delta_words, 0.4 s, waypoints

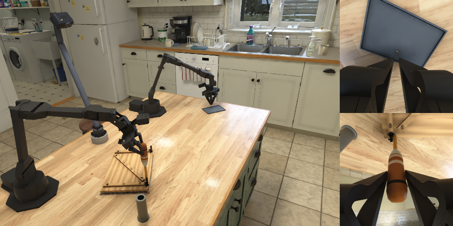R -141 584 849, 51 86 2, -4 0 100, 31. L 271 742 1664, 1 100 -1, -78 0 -63, 9. Camera 784, -2 44 90, 100 5 0

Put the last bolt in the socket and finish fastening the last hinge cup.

R right 0 close 4 L left 2 down 11 cw 1 open 2
